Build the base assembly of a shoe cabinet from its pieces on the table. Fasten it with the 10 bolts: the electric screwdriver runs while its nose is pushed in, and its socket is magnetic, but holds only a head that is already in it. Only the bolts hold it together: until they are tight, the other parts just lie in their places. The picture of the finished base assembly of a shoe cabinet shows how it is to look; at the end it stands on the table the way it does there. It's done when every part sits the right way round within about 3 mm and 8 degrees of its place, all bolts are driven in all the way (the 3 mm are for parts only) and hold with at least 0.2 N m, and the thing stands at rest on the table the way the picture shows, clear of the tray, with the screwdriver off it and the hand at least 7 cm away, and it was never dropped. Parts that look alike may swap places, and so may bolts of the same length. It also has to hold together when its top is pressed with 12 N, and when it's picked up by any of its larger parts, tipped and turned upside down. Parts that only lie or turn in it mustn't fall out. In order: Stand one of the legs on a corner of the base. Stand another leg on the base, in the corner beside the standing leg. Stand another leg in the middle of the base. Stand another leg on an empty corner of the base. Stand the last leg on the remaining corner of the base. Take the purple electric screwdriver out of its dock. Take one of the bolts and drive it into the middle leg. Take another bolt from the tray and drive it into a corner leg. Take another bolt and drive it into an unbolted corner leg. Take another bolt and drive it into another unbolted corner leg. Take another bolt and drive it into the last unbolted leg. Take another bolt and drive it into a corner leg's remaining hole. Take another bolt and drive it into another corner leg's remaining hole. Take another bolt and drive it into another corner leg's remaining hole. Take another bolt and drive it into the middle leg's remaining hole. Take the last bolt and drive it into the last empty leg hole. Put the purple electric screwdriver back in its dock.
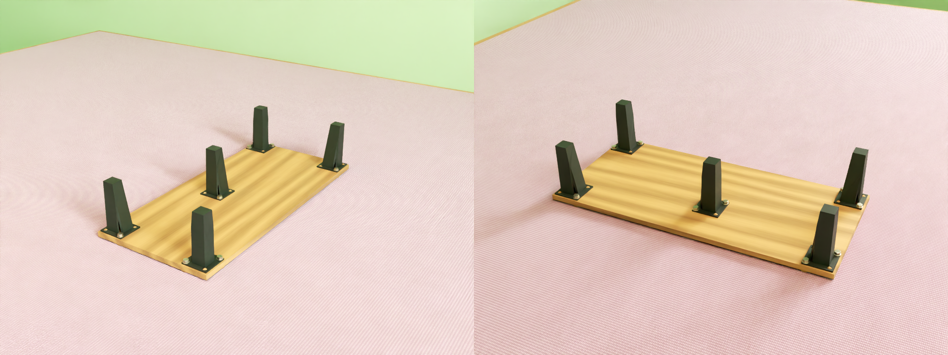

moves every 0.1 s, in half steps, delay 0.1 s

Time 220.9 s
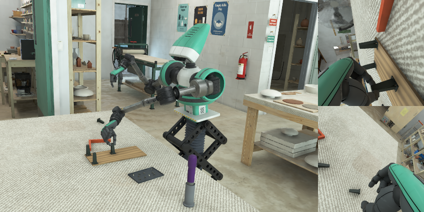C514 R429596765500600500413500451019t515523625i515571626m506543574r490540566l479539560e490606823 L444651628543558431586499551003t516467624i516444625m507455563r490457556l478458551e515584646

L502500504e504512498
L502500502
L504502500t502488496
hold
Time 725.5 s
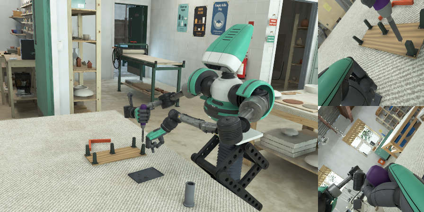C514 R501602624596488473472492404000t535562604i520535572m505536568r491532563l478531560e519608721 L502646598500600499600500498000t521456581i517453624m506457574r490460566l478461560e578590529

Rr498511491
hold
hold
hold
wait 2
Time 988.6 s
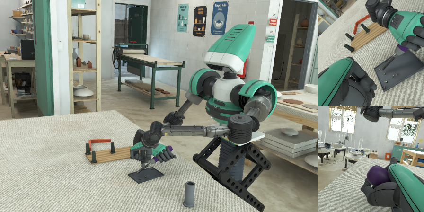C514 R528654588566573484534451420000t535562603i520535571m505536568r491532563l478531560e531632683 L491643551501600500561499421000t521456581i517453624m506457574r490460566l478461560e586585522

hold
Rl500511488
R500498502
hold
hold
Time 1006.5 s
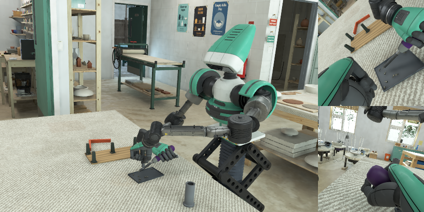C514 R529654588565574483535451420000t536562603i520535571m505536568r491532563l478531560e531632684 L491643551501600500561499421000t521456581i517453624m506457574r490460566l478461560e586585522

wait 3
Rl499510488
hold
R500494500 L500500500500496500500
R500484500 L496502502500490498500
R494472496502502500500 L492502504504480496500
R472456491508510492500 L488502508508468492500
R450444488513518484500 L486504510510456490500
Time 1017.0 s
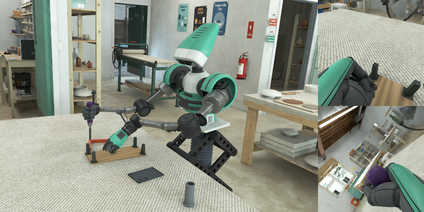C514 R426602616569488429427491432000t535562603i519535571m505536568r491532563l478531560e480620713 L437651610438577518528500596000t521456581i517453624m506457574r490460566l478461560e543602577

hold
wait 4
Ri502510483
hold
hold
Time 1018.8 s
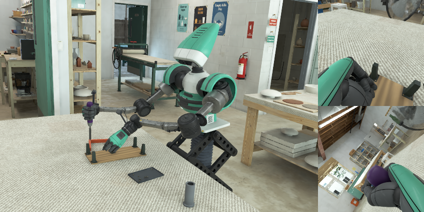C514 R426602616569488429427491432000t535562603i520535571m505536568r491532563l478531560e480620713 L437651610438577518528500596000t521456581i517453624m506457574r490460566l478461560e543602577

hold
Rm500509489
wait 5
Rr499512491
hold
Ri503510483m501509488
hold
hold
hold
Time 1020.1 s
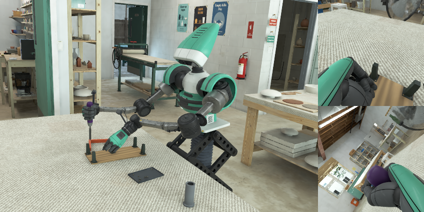C514 R426602616569488429427491432000t536562603i520535571m505536568r491532563l478531560e480620713 L437651610438577518528500596000t521456581i517453624m506457574r490460566l478461560e543602577

hold
hold
Ri502510483
hold
hold
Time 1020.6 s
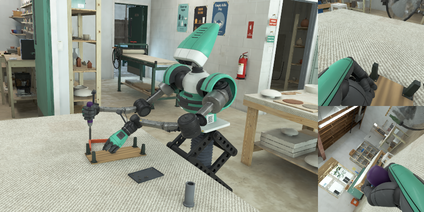C514 R426602616569488429427491432000t536562603i520535571m505536568r491532563l478531560e480620713 L437651610438577518528500596000t521456581i517453624m506457574r490460566l478461560e543602577

hold
hold
Rr499512492
hold
hold
Ri501510483
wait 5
R500506504
R500516508
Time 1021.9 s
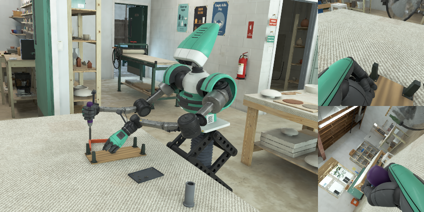C514 R426602616569488429427491432000t535562603i519535571m505536568r491532563l478531560e480620713 L437651609438577518528500596000t521456581i517453624m506457574r490460566l478461560e543602577

R500530506
R502540502i502510483
R502546500
R502548500
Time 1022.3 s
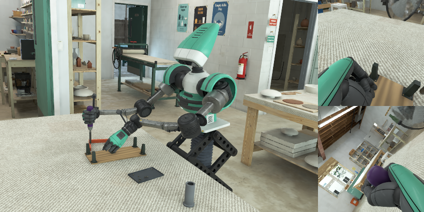C514 R426610617569487428427491432000t535562603i520535571m505536568r491532563l478531560e481621712 L437651610438577518528500596000t521456581i517453624m506457574r490460566l478461560e543602577

R502540498
R502530498
R500514498r499511491
hold
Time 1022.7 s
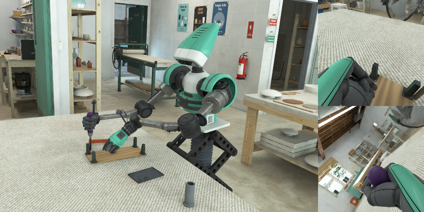C514 R426617616569487429427491432000t535562603i520535571m505536568r491532563l478531560e482622711 L437651609438577518528500596000t521456581i517453624m506457574r490460566l478461560e543602577

hold
hold
hold
hold
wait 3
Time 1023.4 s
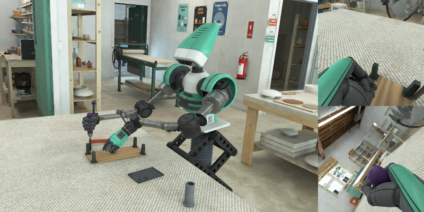C514 R426617616569488429427491432000t535562603i520535571m505536568r491532563l478531560e482622710 L437651610438577518528500596000t521456581i517453624m506457574r490460566l478461560e543602577

hold
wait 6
Rr498512492
hold
hold
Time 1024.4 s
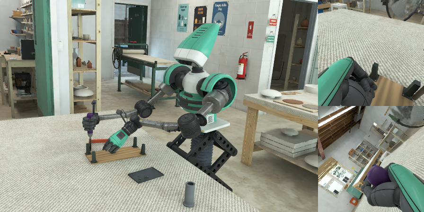C514 R426617616569488429427491432000t535562603i520535571m505536568r491532563l478531560e482622710 L437651609438577518528500596000t521456581i517453624m506457574r490460566l478461560e543602577

hold
Ri503510484
Rr499512492
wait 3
Ri502510483
hold
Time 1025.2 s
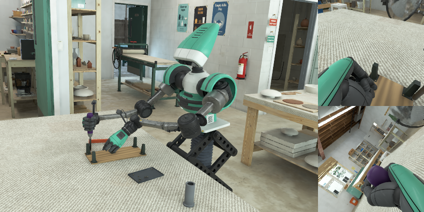C514 R426617616569488429427491432000t536562603i520535571m505536568r491533563l478531560e482622710 L437651610438577518528500596000t521456581i517453624m506457574r490460566l478461560e543602577

hold
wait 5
Rr499511491
Ri501510483
hold
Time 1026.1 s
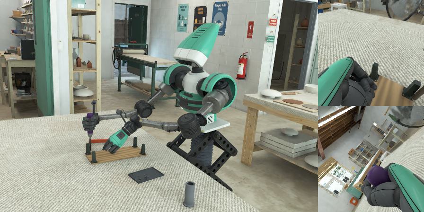C514 R426617616569488429427491432000t536562603i520535571m505536568r491532563l478531560e482622710 L437651610438577518528500596000t521456581i517453624m506457574r490460566l478461560e543602577

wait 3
R500500500
R500502500
R498504498
R498504498
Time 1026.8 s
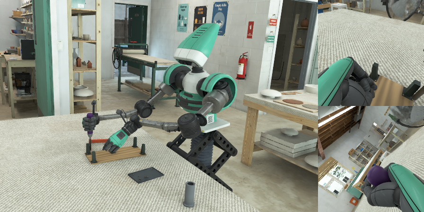C514 R425617616569488429427491432000t535562603i519535571m505536568r491532563l478531560e482621710 L437651610438577518528500596000t521456581i517453624m506457574r490460566l478461560e543602577

R498504498i502510483r499512492
hold
hold
R500498504
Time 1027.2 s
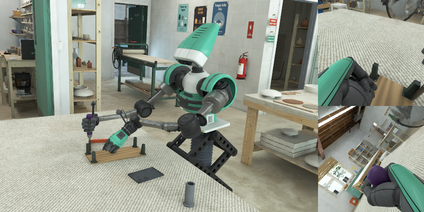C514 R425619616569487429428491432000t535562603i520535571m505536568r491532563l478531560e481621709 L437651609438577518528500596000t521456581i517453624m506457574r490460566l478461560e543602577

hold
R498498504
hold
R498500498
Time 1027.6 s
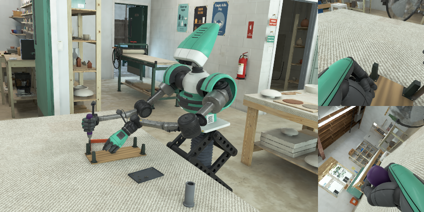C514 R425619616569487429427491432000t535562603i520535571m505536568r491532563l478531560e481621709 L438651609438577518528500596000t521456581i517453624m506457574r490460566l478461560e543602577

R502500496
R506500496
hold
R504498502
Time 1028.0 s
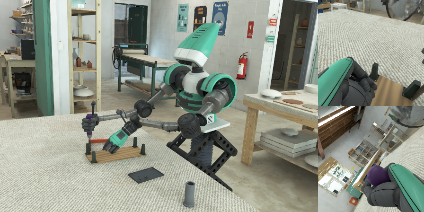C514 R425619616569488429428491432000t535562603i520535571m505536568r491532563l478531560e482621709 L438651610438577518528500596000t521456581i517453624m506457574r490460566l478461560e543602577

hold
R498496502l499510488
R496498500
R496498498
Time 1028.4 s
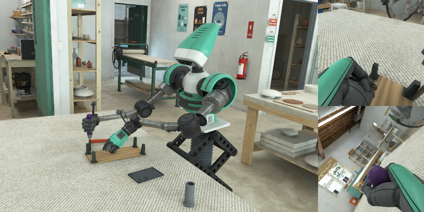C514 R425619616569487429428491432000t535562603i520535571m505536568r491532563l478531560e482621709 L438651610438577518528500596000t521456581i517453624m506457574r490460566l478461560e543602577

hold
R502500500
R504500502502500502500
hold
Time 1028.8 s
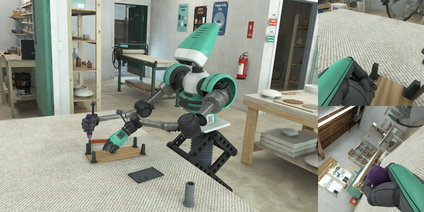C514 R425619616569488428427492432000t535562603i520535571m505536568r491532563l478531560e481621709 L438651610438577518528500596000t521456581i517453624m506457574r490460566l478461560e543602577

R502498502l500511488
hold
R500498502
hold
R500498500i503510484
R502498498
hold
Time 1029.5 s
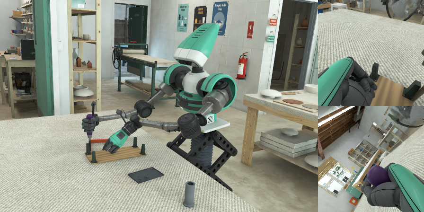C514 R425619616569488428427492432000t536562603i520535571m505536568r491532563l478531560e482621709 L437651609438577518528500596000t521456581i517453624m506457574r490460566l478461560e543602577

Rr499511491
R500498500
R498500500i502510483
R498500502
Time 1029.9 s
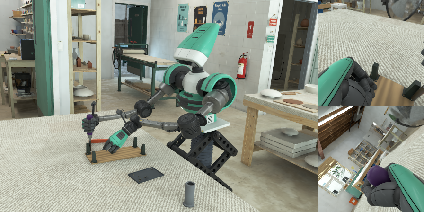C514 R425619616569488428427492432000t536562603i520535571m505536568r491532563l478531560e482621709 L437651610438577518528500596000t521456581i517453624m506457574r490460566l478461560e543602577

Rl500511489
hold
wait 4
Ri501510483
hold
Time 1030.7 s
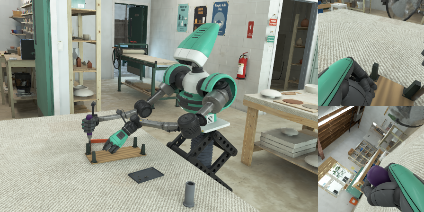C514 R425619616569488428427492432000t535562603i519535571m505536568r491532563l478531560e481621709 L437651609438577518528500596000t521456581i517453624m506457574r490460566l478461560e543602577

hold
Rr498512492
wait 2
R504502500502500504500
R508506500502500506500
R510508498502500508500r499512492
R508512498502500508500
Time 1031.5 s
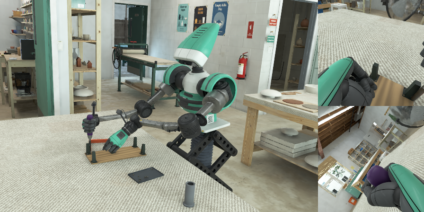C514 R426620616569490428428491432000t535562603i519535571m505536568r490532563l478532560e482621709 L438651610438577518528500596000t521456581i517453624m506457574r490460566l478461560e543602577

R508514498502500508500
R508516500502500506500i502510483l499510489
R506516500500500504500
R502514502500500502500
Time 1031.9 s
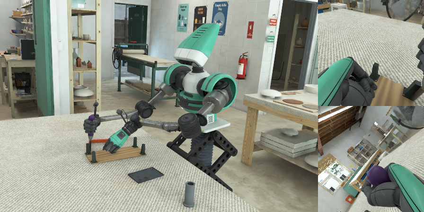C514 R428621615569494428428488432000t535562603i520535571m506536568r491533563l478531560e483622710 L438651610438577518528500596000t521456581i517453624m506457574r490460566l478461560e543602577

R500512502
R500510502
R500512502
hold
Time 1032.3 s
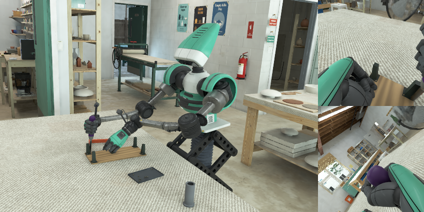C514 R428622615569495428428487432000t536562603i520535571m506536568r491533563l478531560e483623710 L438651610438577518528500596000t521456581i517453624m506457574r490460566l478461560e543602577

R500514502r499511491l500510488
hold
hold
R498514500
